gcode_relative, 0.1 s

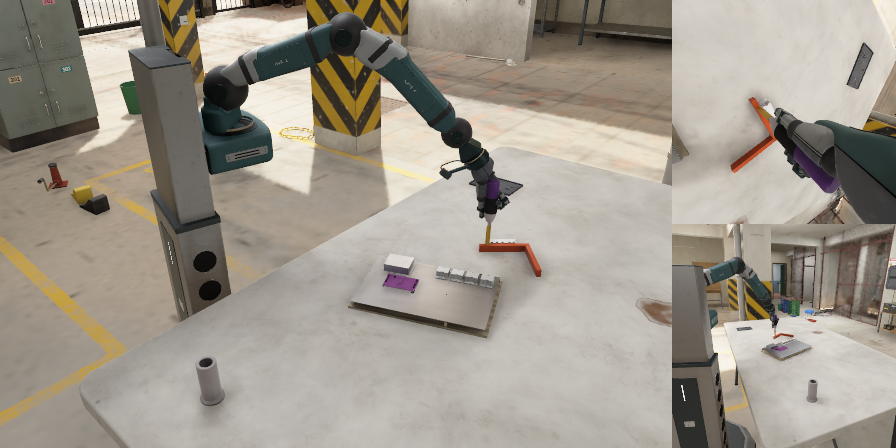R 595 -487 144, 12 -84 -52, 63 47 -62, 0, tips 71 93 78, 22 52 87, 5 43 74. Base. Camera -382 -1406 815, 41 78 -48, 87 -49 -4

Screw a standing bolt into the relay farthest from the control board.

G91 G1 X-0.5 Y-0.1 Z3.1
